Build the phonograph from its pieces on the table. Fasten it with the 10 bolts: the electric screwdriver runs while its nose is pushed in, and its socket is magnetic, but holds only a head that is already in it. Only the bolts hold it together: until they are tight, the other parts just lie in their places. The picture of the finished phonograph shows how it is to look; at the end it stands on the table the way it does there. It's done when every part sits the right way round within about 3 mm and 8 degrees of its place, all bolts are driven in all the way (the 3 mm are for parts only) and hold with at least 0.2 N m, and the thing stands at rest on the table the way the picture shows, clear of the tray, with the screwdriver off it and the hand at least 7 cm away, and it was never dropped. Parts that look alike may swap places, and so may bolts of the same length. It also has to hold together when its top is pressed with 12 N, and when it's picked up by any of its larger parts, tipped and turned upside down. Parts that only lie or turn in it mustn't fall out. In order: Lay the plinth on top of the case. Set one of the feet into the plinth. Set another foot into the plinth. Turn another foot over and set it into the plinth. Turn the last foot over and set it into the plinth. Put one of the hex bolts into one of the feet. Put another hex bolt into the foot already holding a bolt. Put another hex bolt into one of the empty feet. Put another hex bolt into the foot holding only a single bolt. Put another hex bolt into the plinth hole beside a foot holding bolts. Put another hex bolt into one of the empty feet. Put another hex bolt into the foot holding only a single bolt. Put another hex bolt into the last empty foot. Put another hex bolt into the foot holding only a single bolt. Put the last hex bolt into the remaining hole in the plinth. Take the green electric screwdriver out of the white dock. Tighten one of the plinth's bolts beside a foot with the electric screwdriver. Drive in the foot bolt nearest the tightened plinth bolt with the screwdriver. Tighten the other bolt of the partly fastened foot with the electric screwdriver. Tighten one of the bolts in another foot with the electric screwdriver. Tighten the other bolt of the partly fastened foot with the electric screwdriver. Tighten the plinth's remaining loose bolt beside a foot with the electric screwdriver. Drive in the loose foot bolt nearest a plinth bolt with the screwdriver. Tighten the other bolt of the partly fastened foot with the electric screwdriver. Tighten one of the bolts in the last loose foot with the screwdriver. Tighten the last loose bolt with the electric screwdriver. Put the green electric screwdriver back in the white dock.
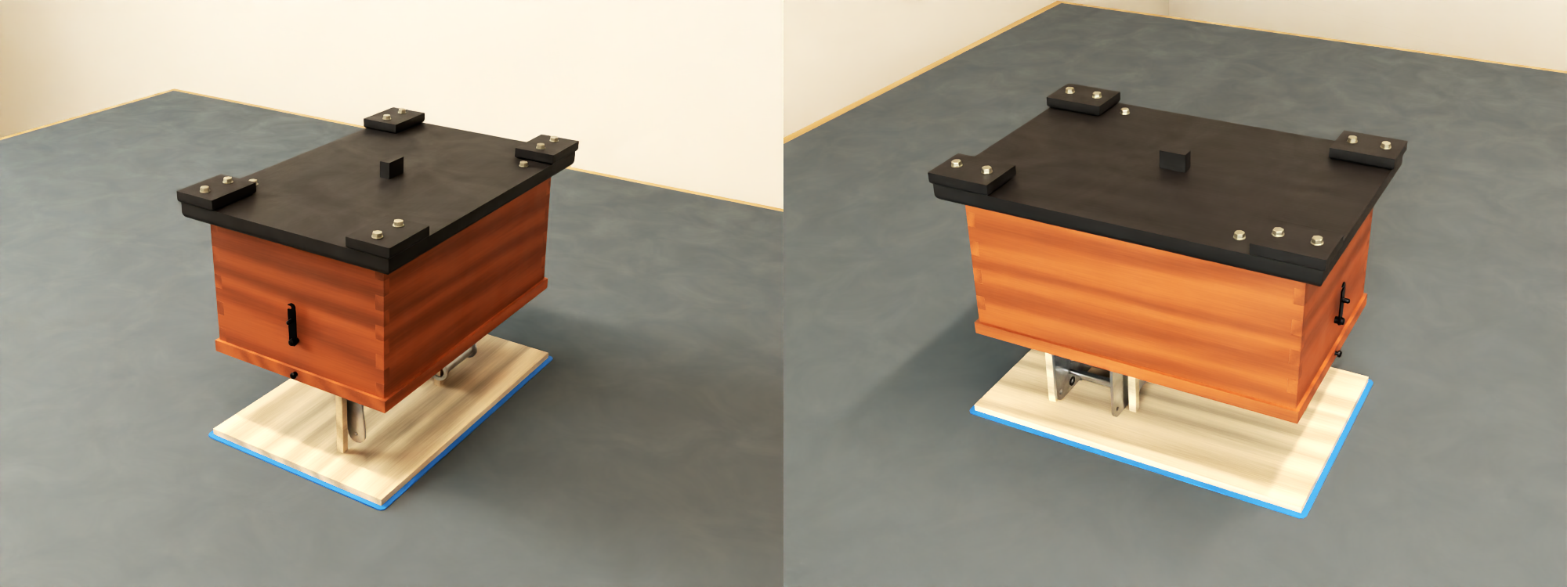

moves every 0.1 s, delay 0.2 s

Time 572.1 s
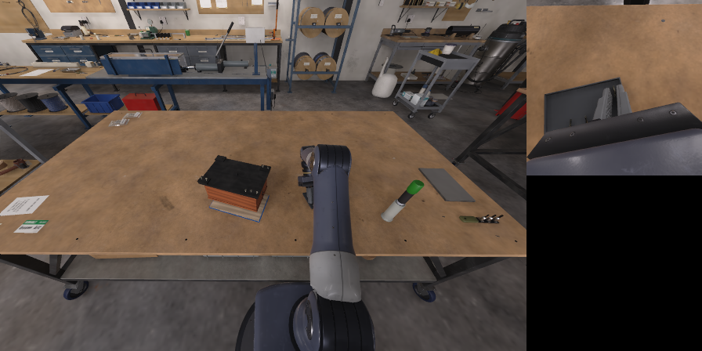C545 R563671373509575434405486472012e550580342 E500545

hold
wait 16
R500500499500500500488
hold
hold
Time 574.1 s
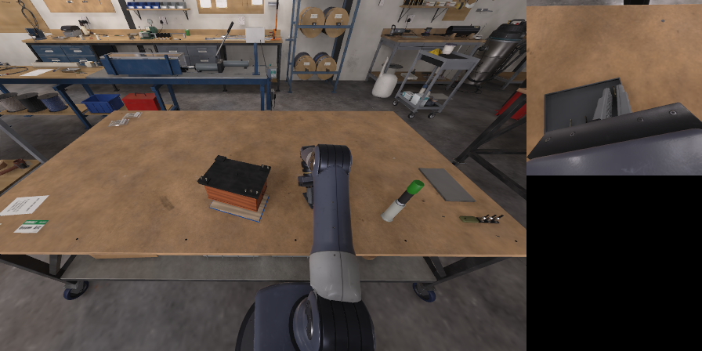C545 R562671373509575434405486471012e550579341 E500545

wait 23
R501499499
R501497500
R500493501
R497487503501500501500
